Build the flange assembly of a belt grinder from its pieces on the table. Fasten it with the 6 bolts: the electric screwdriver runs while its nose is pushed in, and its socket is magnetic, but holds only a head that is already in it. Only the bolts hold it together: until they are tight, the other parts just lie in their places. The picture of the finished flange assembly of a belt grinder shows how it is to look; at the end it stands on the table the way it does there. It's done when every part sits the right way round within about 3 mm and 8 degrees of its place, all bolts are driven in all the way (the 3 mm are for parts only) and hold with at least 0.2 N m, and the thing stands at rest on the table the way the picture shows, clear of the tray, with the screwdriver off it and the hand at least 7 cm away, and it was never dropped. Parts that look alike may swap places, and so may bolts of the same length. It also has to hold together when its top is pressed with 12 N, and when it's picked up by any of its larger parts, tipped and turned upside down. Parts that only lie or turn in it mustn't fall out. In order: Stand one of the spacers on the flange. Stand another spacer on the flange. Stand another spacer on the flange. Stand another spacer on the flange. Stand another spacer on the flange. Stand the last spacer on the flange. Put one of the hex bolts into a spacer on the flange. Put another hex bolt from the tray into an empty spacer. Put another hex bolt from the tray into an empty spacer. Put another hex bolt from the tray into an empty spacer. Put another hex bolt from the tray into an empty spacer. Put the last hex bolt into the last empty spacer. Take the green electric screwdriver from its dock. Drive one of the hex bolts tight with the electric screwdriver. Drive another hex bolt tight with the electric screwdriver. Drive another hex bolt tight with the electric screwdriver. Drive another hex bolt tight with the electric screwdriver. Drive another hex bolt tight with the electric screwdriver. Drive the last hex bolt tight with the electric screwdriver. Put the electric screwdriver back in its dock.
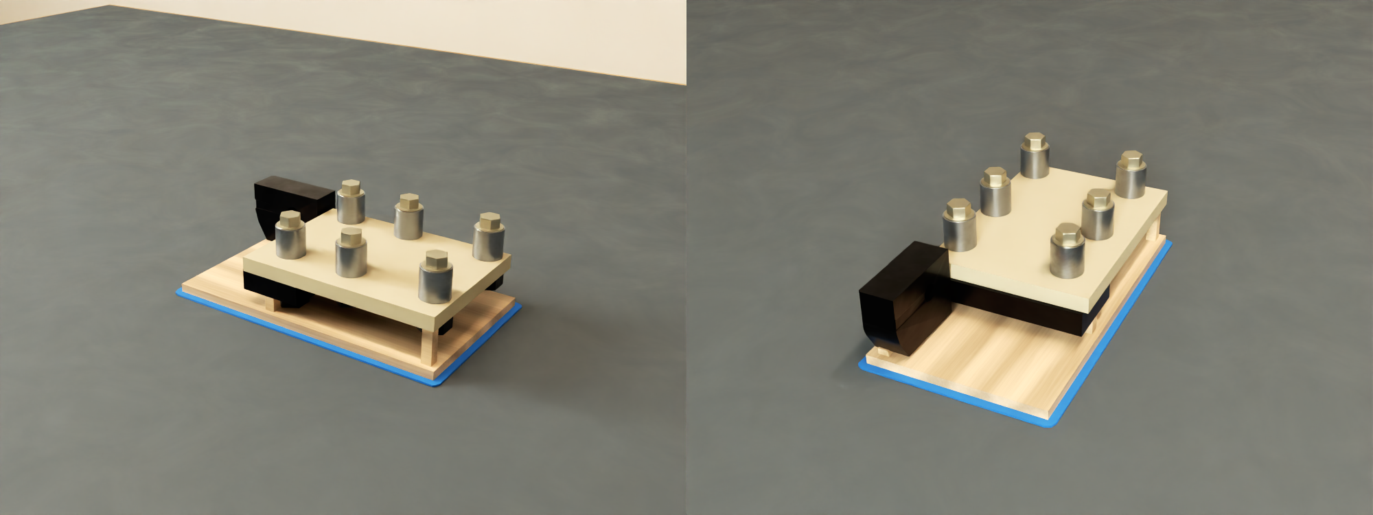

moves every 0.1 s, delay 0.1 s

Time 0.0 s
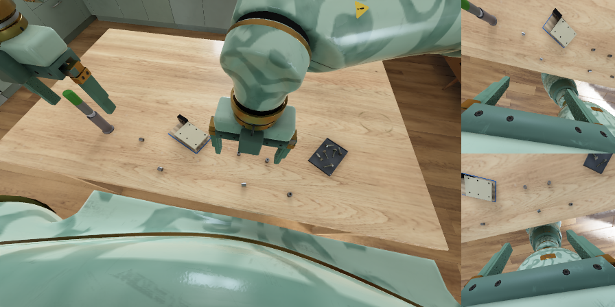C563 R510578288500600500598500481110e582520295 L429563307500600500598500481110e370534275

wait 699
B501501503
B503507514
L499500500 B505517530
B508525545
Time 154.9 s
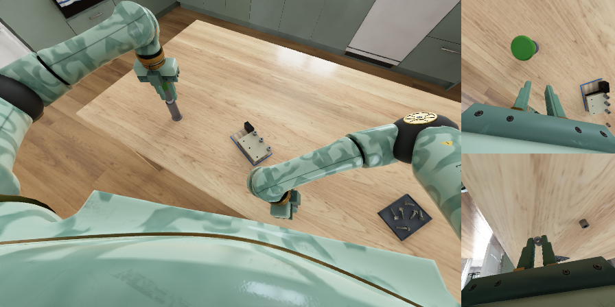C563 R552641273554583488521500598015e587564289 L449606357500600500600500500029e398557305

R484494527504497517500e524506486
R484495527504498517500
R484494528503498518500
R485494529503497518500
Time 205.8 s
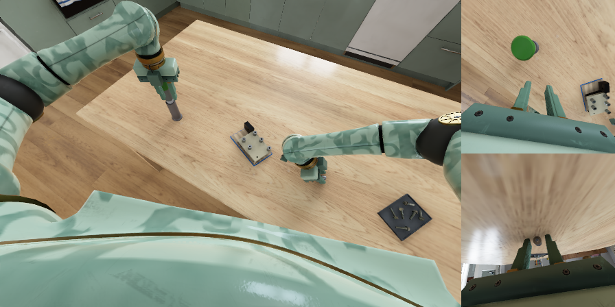C563 R588650300568570481527500596029e597560286 L449606357500600500600500500029e398557305

R500500499500500500471
hold
hold
hold
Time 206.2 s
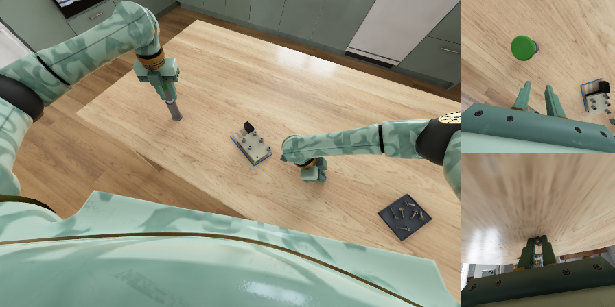C563 R588650300568570481527500596015e597560286 L449606357500600500600500500029e398557305

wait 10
R500498499
R499495499
R498489500500500502500
R495483502501499506500e514489496
R491482504502498510500
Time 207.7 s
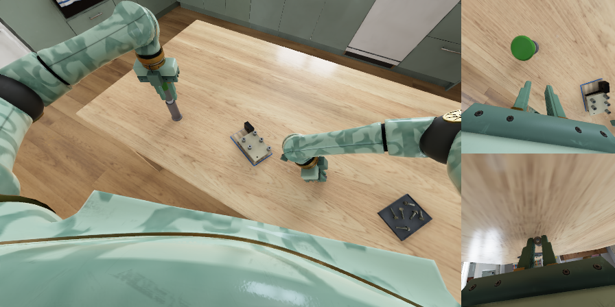C563 R588647299567571481527500596015e598558286 L449606357500600500600500500029e398557305

R486484505503498513500
R481488505504498516500
R478490506504497517500
R477492506504497517500
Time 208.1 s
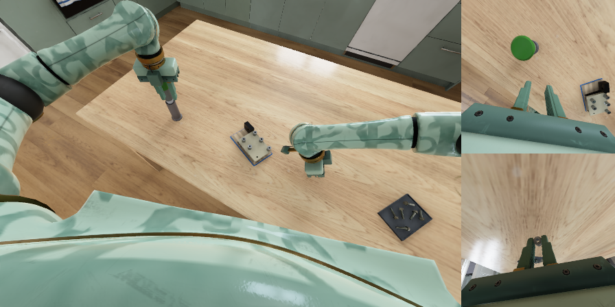C563 R582640302553584487524500597015e606553282 L449606357500600500600500500029e398557305

R476494507503497517500
R475495507503497517500
R474496506503497518500
R475496507503497518500
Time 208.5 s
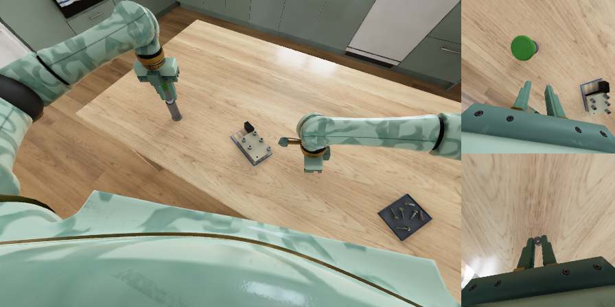C563 R571637305530595493519501598015e611553278 L449606357500600500600500500029e398557305

R476497507503498518500
R475498508503498518500
R475498507503497518500
R476497507502497518500
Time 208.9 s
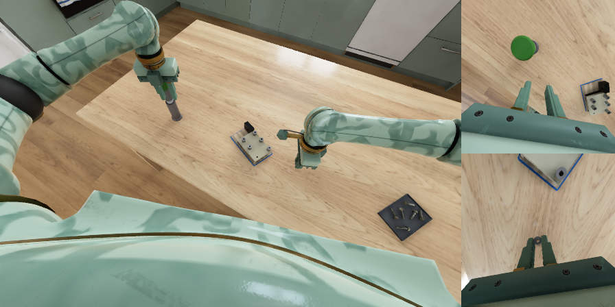C563 R560636308504600498514501599015e615555273 L449606357500600500600500500029e398557305

R476498507502497518500
R476499508502498518500
R474499508502498518500
R474499507502497518500
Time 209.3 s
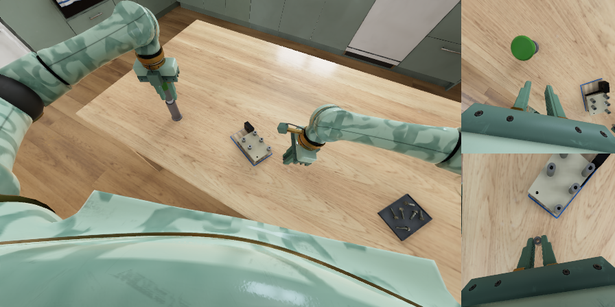C563 R549635312477597501510501600015e617560270 L449606357500600500600500500029e398557305

R474499506501497518500
R474499505501497518500
R475500506501497518500
R476501506501498518500
